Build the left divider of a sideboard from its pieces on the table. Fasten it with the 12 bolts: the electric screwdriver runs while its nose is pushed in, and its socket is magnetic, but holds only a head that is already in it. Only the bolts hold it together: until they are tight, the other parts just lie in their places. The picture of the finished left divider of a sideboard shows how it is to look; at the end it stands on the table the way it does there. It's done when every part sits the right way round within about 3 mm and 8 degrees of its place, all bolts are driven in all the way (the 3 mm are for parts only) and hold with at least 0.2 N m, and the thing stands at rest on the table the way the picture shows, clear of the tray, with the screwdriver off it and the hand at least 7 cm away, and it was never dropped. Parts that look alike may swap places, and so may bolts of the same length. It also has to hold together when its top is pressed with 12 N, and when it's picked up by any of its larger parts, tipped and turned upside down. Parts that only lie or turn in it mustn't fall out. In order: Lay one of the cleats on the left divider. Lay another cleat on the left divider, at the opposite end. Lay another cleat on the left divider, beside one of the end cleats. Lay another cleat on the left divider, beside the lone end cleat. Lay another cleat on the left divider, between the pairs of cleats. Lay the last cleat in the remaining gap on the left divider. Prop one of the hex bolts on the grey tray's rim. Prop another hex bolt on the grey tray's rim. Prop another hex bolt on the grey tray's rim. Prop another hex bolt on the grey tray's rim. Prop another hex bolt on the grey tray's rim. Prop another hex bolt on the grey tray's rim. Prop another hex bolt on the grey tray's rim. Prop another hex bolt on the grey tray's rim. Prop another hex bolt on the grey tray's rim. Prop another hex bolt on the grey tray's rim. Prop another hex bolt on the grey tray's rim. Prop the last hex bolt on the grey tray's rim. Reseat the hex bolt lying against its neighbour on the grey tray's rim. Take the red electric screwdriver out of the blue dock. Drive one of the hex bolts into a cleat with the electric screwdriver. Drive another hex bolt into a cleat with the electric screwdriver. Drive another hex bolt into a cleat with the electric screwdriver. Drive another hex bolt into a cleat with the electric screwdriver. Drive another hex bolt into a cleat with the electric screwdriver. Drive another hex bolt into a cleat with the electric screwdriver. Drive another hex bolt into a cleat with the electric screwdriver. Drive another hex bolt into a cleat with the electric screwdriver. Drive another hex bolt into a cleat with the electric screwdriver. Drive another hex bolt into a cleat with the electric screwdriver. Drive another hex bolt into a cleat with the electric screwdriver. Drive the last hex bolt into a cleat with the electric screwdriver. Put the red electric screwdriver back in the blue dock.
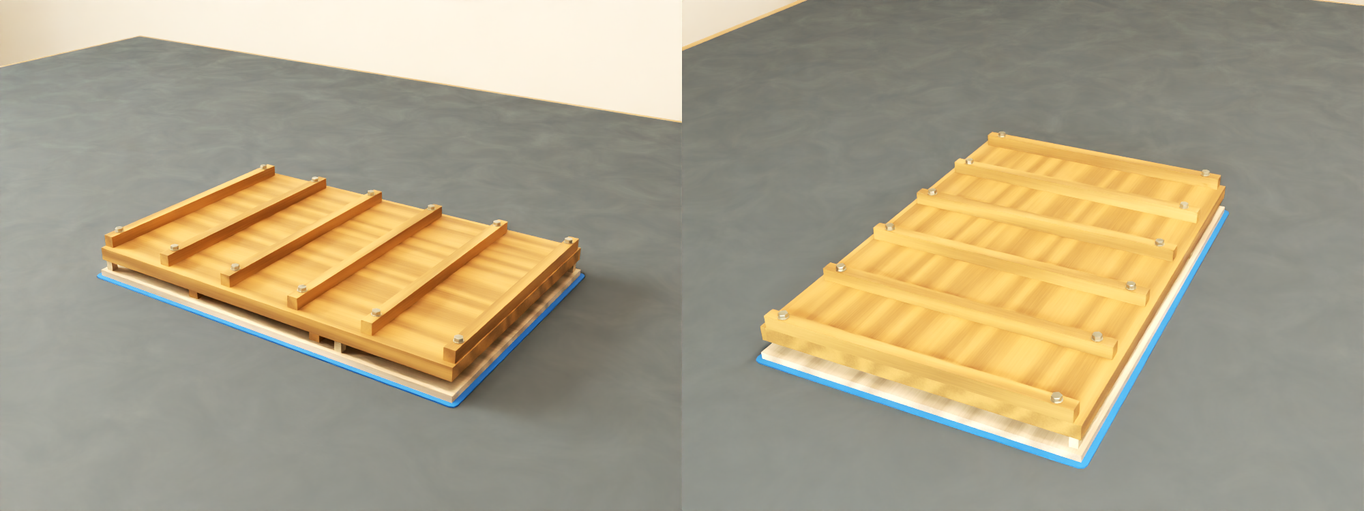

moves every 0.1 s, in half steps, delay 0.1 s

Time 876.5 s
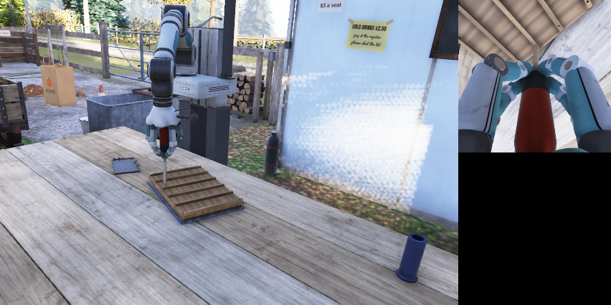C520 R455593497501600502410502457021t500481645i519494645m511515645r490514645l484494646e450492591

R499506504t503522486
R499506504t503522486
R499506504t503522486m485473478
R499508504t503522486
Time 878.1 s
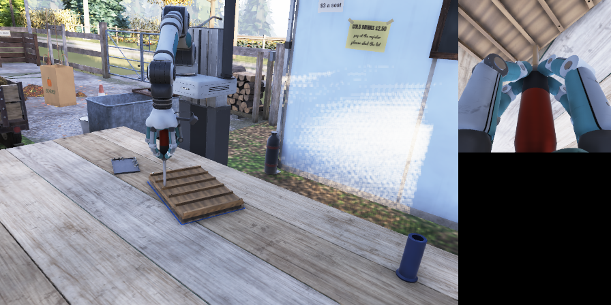C520 R455595497501600501410502457021t500481645i519494645m511515645r490514645l484494646e450493590

R499508504t503522486
Rt503522486m485473479
R499508504t503522486m485473478
Rt503522486
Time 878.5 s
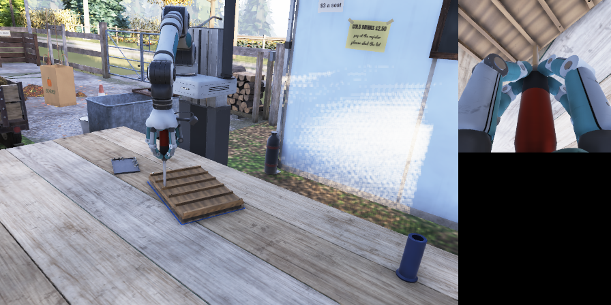C520 R455595497501600501410502457021t500481645i519494645m511515645r490514645l484494646e450493590

Rt503522486i471513479m486473479
R499508504t503522486
Rt503522486i472513479
Rt503521486
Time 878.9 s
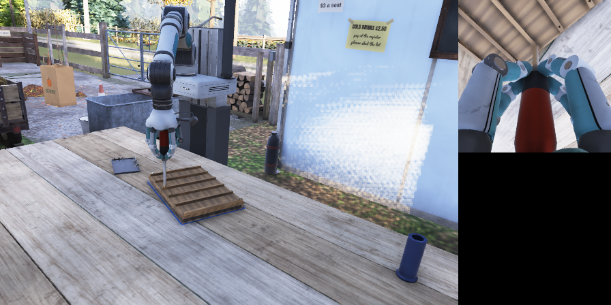C520 R455595496501600501410502457020t500481645i518494645m511515645r490514645l484494646e450493590

R499508504t503521486l521506486
Rt503522486m485473478
R499508504t503522486i471513478m485473477r519477478l522506486
Rt503522486
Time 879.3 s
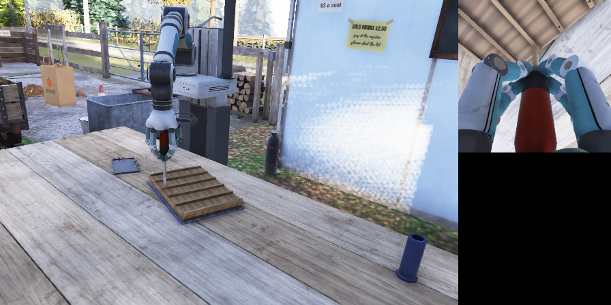C520 R455596496501600502410502457020t500481645i518494645m511515645r490514645l484494646e450494590

R499508504t503522486m485473478
Rt503522486m486474479
R500508506t503522486i472513479
R500510506t503522486
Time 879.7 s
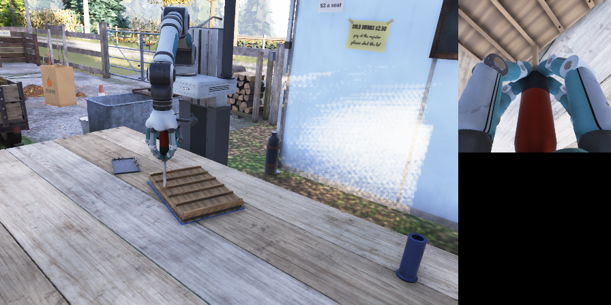C520 R455596496501600502410502457020t500481645i518494645m511515645r490514645l484494646e450494590

Rt503522486
Rt503522486i471513478
Rt503522486
Rt503522486i472513479
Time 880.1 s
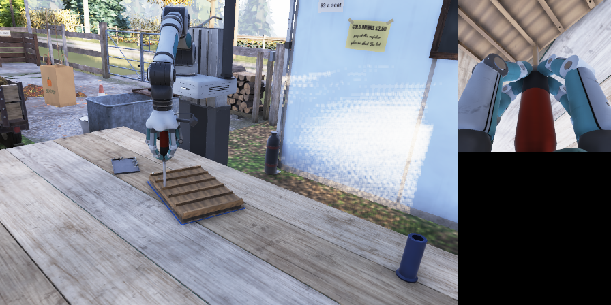C520 R455596497501600501410502457020t500481645i518494645m511515645r490514645l484495646e450494590

Rt503522486
Rt503522486
R499510504t503522486
Rt503522486
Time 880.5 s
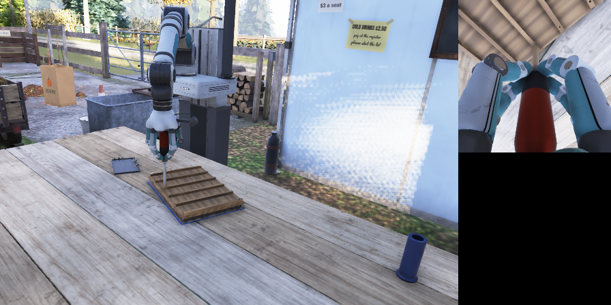C520 R455596497501600501410502457020t500481645i518494645m511515645r490514645l484495646e450494590

Rt503522486i471513478
Rt503522486
Rt503522486
Rt503522486i472513479
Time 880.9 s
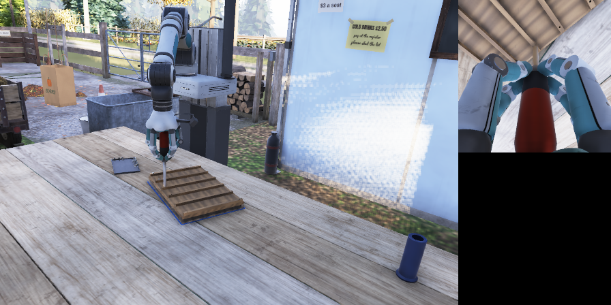C520 R455596496501600501410502457020t500481645i518494645m511515645r490514645l484495646e450494590

Rt503522486
Rt503522486
Rt503522486i471513478
Rt503522486
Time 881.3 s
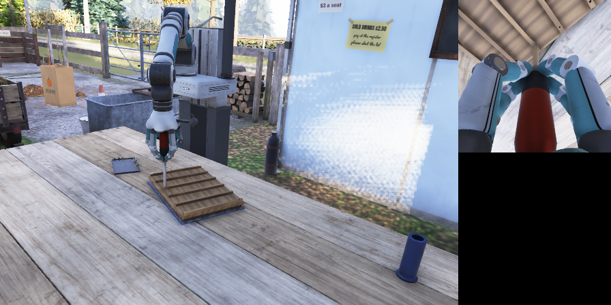C520 R455597497501600501410502457020t500481645i518494645m511515645r490514645l484495646e450494590

Rt503522486r518477479
Rt503522486i472513479
Rt503522486
Rt503522486
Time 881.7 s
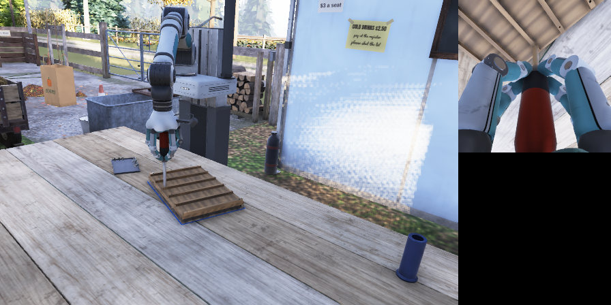C520 R455597497501600501410502457020t500481645i518494645m511515645r490514645l484495646e450494590

Rt503522486i471513478
Rt503522486i473516480m483476480l522502486
Rt503521486i474518480m482478481r514475479l522500487
Rt503521486m483475479l522503486
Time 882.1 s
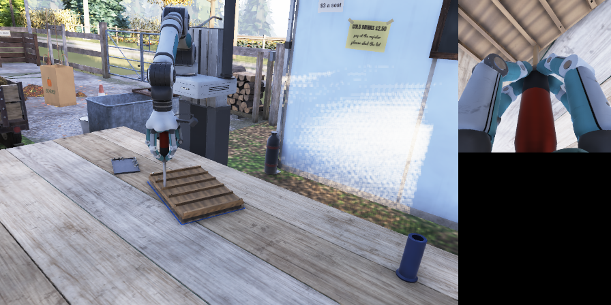C520 R455597497501600502410502457021t500481645i518493646m513514645r492515645l484496646e450494590

Rt503522486i472515479m483474478
Rt503522486i471515477m483472476
Rt503522486m484473477
Rt503522486i471515478m484474478
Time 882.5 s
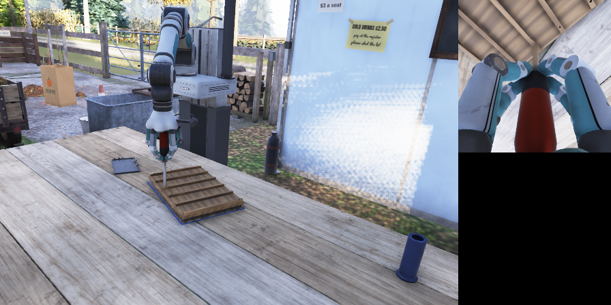C520 R455597497501600501410502457021t500481645i519494645m512515645r490514645l484494646e450494590

Rt503522486i472515479m484474479
Rt503522486
Rt503522486m484474478
Rt503522486
Rt503522486
Rt503522486
Rt503522486
Rt503522486
Rt503522486
Rt503522486
Rt503522486
Rt503522486
Rt503522486
Rt503522486
R499502504t503522486
R498492505t503522486i472515478
R498482505t503522486
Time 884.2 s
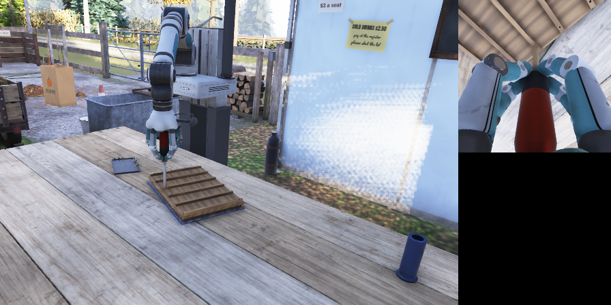C520 R455596497501600501410502457021t500481645i519494645m512515645r490514645l484494646e450494590

R499476504t503522486i473515479m484474479
R489462510501498496500t503522486i473514480
R469454526502496489500t503521486i472514478m485474479
R444460540504496480500t503521486i471514478
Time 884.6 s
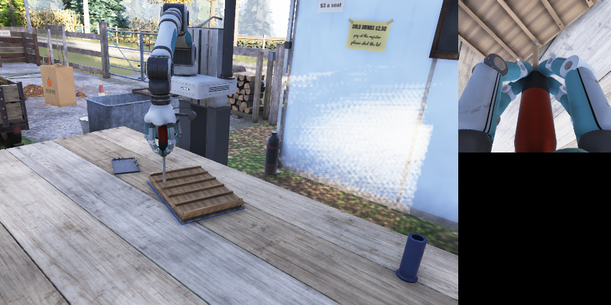C520 R454592497502600502410503457021t500481645i519495645m511515645r490514645l484494646e449490591

R424480556506496473500t503521486l522505486
R411500566506498468500t503522486m484473478
R409508573504500467500t503522486r518476478
R414508576499502466500t503522486
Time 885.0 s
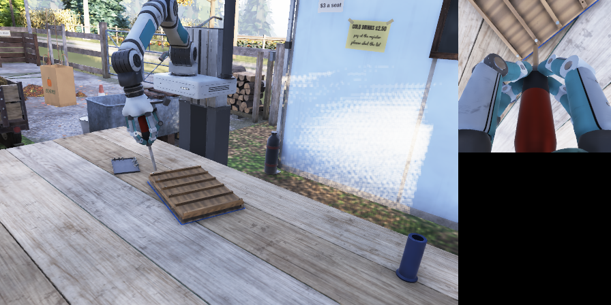C520 R439588508521598505413521455021t500481645i519494645m511515645r490514645l484494646e437482596

R416508577497504467500t503522486i472514479m485474479
R417512579496506470500t503522486
R420516582494510470500t503521486
R425516585492514469500t503521486r518477479
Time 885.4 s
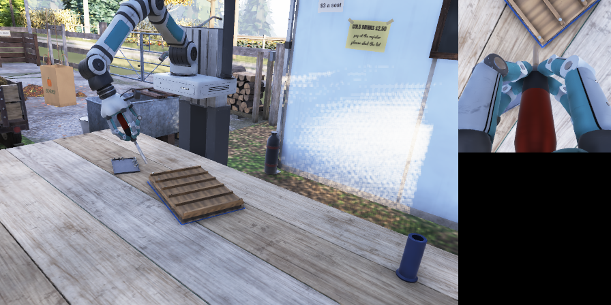C520 R419591527547588501421543457021t500481645i519495645m511515645r490514645l484494646e422477603

R430514587488516472500t503521486i472514478
R435514590487518475500t503522486i471514478m484473478
R439516593485522475500t503522486r518476478
R441518598483526476500t503522486m484474478
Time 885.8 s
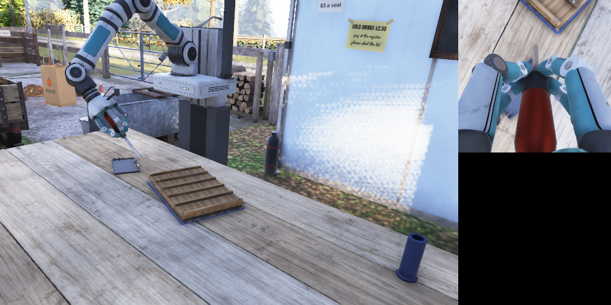C520 R404594545564576486426556463021t500481645i519495645m511515645r490514645l484494646e408475612

R443520600484528478500t503522486m485474479
R448522602483530481500t503521486i472514479
R456524606482534483500t503521486
R463522610482538483500t503521486r518477479
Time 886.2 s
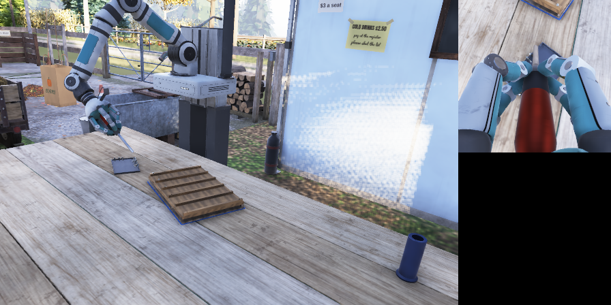C520 R392599566569561461428563471021t500481645i519495645m511515645r490514645l484494646e394475624

R468520610482542485500t503521486i471514478m484473478l522506486
R474518610482546489500t503522486r518476478
R481518612482548491500t503522486i471514477
R489526603487546492500t503522486i471514478m485474479
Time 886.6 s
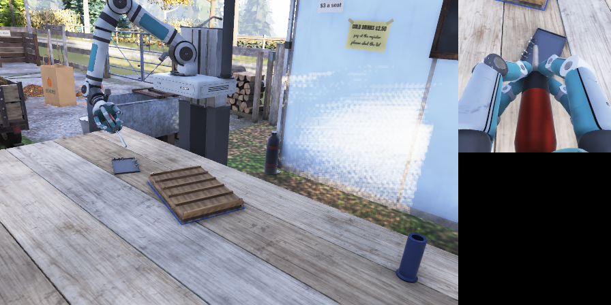C520 R385603586559549435427567484021t500481645i519495645m511515645r490514645l484494646e381477642

R491542579492540490500t503521486
R494554551495528491500t503521486r518477478
R500554523498514494500t503521487i472514479
R504540507t503521486i471514478m484473478
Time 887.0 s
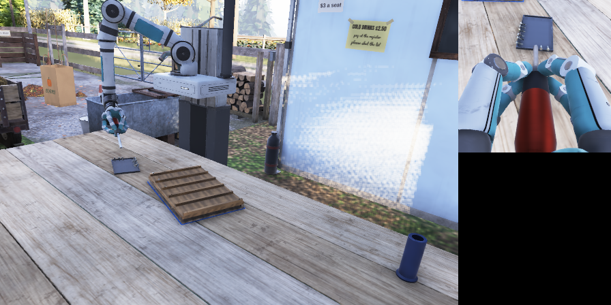C520 R382613604539539416430572501021t500481645i519495645m511515645r490514645l484494646e370486658

R504518501502502499500t503521486
R503504501t503521486m485474479
Rt503521486
Rt503521486m485473478l522506485
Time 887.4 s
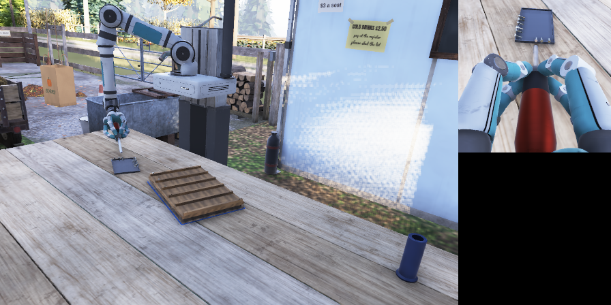C520 R383617604538539416431572502021t500481645i519495645m511515645r490514645l484494646e367492658

Rt503521486
Rt503522486m484473478r518476478
Rt503522486i470514477
Rt503522486
Rt503521486i471513478m485474479
Rt503521486i472513479
Rt503521486m485473478l522507485
Rt503521486i471513477m484472477
Rt503521486i470513477
Rt503522486m485473478
Rt503522486i471513478
Rt503521486
Rt503521486
Rt503521486r519477478
Rt503521486
Rt503521486
Rt503521486
Rt503521486
Rt503521486
Rt503521486
Rt503521486
Rt503521486
Rt503521486l523507485
Rt503521486
Rt503521486
Rt503521486
Rt503521486
R502498499t503521486
R506498487t503521486
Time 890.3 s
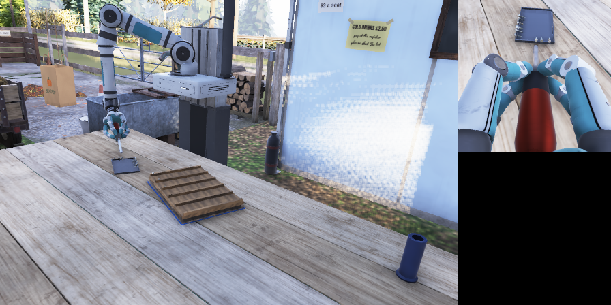C520 R383617604538539416431572502021t500481645i518495645m511515645r490514645l484495646e367492658

R511500477t503521486
R511502477t503521486
R510500486t503521486
R508500493t503521486
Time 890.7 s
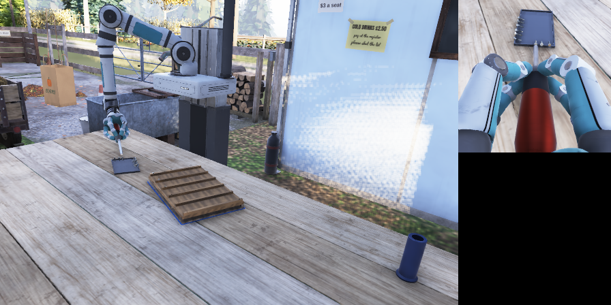C520 R384618600538539416431572502021t500481645i518495645m511515645r490514645l484495646e368492655

R505500496498500501500t503521486
R503500497t503521486
R501498497t503521486
Rt503521486
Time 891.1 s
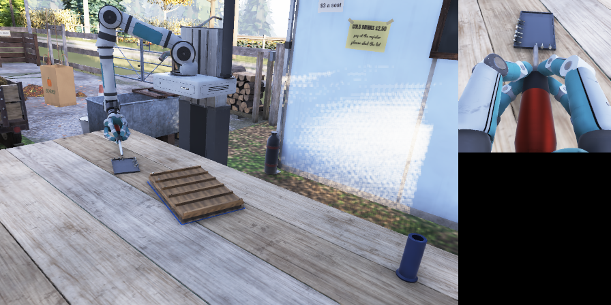C520 R385618599538539416431572502021t500481645i518495645m511515645r490514645l484495646e368493653

Rt503521486
Rt503521486
Rt503521486
Rt503521486
Rt503521487
Rt503521487
Rt503521486m485474479
Rt503521486i472513479
Rt503521487
Rt503521486i471513478m485473478
R502500499t503521486
R501500497t503521486m485474479
R501500497t503521486
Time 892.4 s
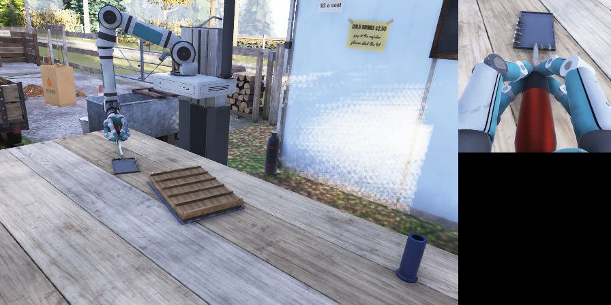C520 R385618598538538416431572502021t500481645i518495645m511515645r490514645l484495646e368493653

R502500499t503521486
R502500499t503521487m484473478
R502500499t503521487r518476478
R504500499t503521487
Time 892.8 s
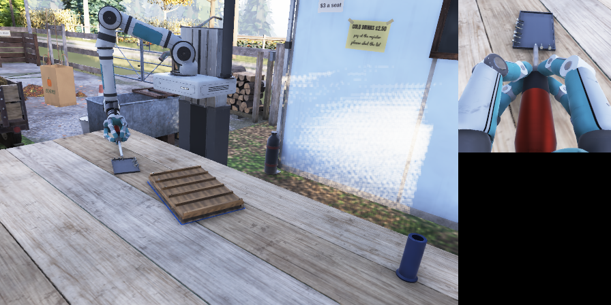C520 R385619598538538416431572502021t500481645i518495645m511515645r490514645l484495646e367493652

Rt503521487i472513479m485474480
R502500499t503521487
R502500499t503521487m485474479r518477478
R502500499t503521487l522507485
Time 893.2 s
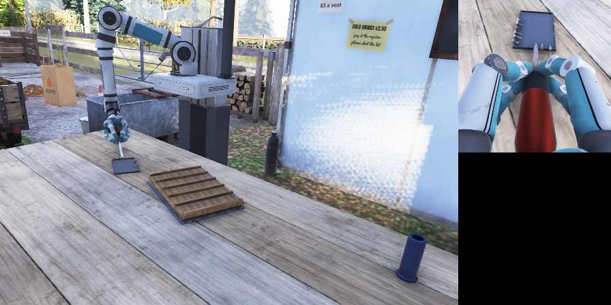C520 R386619597538538416431572502021t500481645i518495645m511515645r490514645l484495646e367494652

R502500499t503521487
R501500497t503521487
Rt503521487
Rt503521487
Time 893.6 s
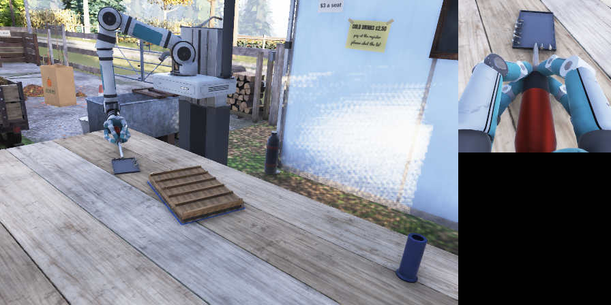C520 R386620597538538416431572502021t500481645i518495645m511515645r490514645l484495646e367494651

Rt503521487
Rt503521487
Rt503521487
Rt503520487r518477479
Rt503520487
R502500499t503521487
R503500497t503521487i471513478m485473478r518477478
R503502497t503521487
Rt503521487i472513479m485474479
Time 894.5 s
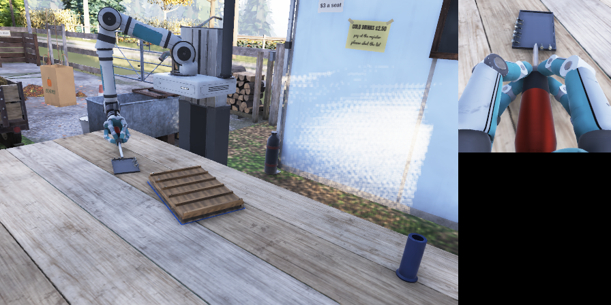C520 R386620597538538416431572502021t500481645i518495645m511515645r490514645l484495646e367495651

Rt503521487i473513480
Rt503521487
Rt503521487i472513479
Rt503521487
Rt503521487
Rt503521487
Rt503521487
Rt503521487
Rt503521487
R503500497t503521487
R505500496t503521487
R506502494t503521487
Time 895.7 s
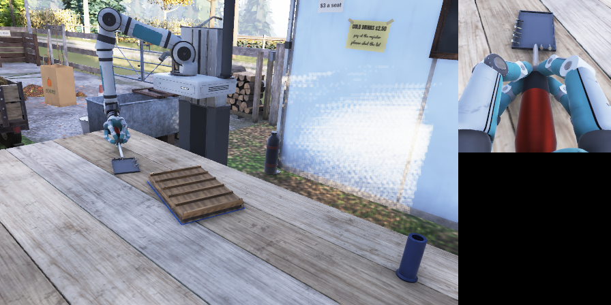C520 R386620596538538416431572501020t500481645i518494645m511515645r490514645l484495646e367495651

R508504491t503521487
R506504492t503521487
R506504494502500499500t503521487i472513480
Rt503521487
